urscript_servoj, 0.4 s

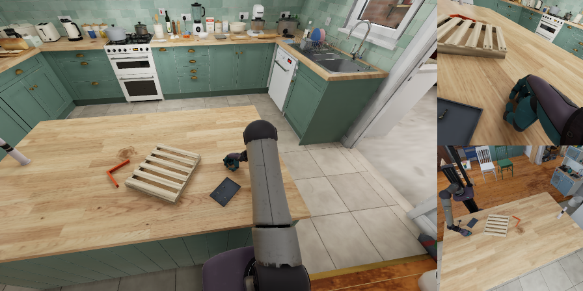R joints 5 68 -15 77 -100 -55 81, 617 7 2, -19 32 -93, 82 57 3, 2, tips 18 35 107, 18 59 108, 7 44 74, -10 40 66, -21 39 60. Torso joints 679. Base. Camera 24 143 807, 70 -9 -71, -13 -99 0
servoj([0.0959, 1.1902, -0.2572, 1.3458, -1.7394, -0.9630, 1.4101])
rq_move(250)
set_thumb([0.018, 0.035, 0.107])
set_index([0.018, 0.059, 0.108])
set_middle([0.007, 0.044, 0.074])
set_ring([-0.010, 0.040, 0.066])
set_little([-0.021, 0.039, 0.060])
set_torso([0.679])
set_base([0.000, 0.000, 0.0000])

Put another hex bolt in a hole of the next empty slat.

servoj([0.0956, 1.2044, -0.2547, 1.3380, -1.7374, -0.9620, 1.4029])
rq_move(251)
set_thumb([0.018, 0.035, 0.106])
